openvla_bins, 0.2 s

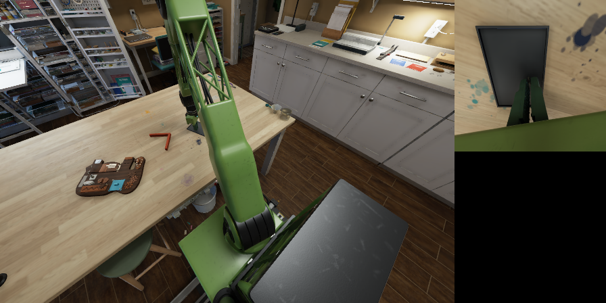R -207 -146 1022, 0 62 78, -23 76 -60, 6. Base. Camera 710, 0 -63 -78

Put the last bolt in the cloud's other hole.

128 130 131 128 136 139 0 128 128 128
